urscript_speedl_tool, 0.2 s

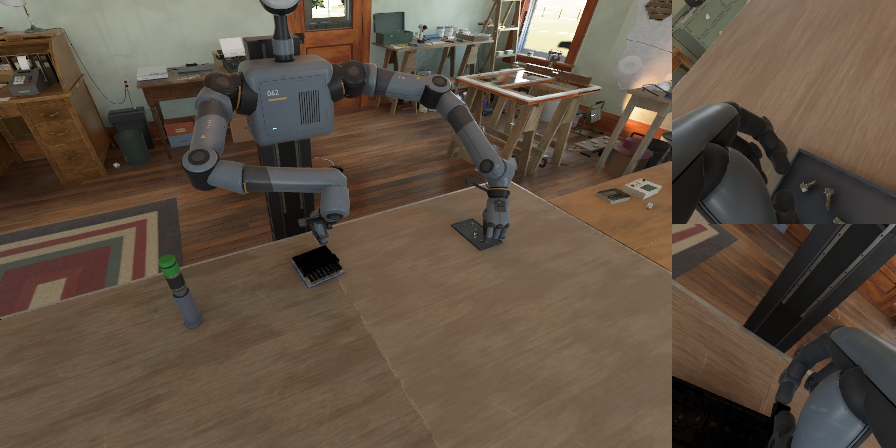R -60 657 794, -1 100 0, -32 0 95, 0, tips 17 34 107, 25 55 109, 6 45 63, -14 43 56. L 485 698 837, -1 100 0, 12 0 99, 5, tips 17 -31 108, 25 -61 109, 6 -44 75, -13 -40 67. Base. Camera 722, -1 60 80, 100 2 0

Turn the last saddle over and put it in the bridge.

speedl(in_tool([-0.066, 0.023, 0.073, 0.00, 0.00, 0.04]), a=5) # right
rq_move(254) # right
set_thumb([0.000, 0.000, 0.000]) # right
set_index([-0.005, -0.004, -0.003]) # right
set_middle([0.000, 0.000, 0.000]) # right
set_ring([0.000, 0.000, 0.000]) # right
speedl(in_tool([0.000, 0.000, 0.000, 0.00, 0.00, 0.00]), a=5) # left
rq_move(243) # left
set_thumb([0.000, 0.000, 0.000]) # left
set_index([0.000, 0.000, 0.000]) # left
set_middle([0.000, 0.000, 0.000]) # left
set_ring([0.000, 0.000, 0.000]) # left
set_base([0.000, 0.000, 0.00])
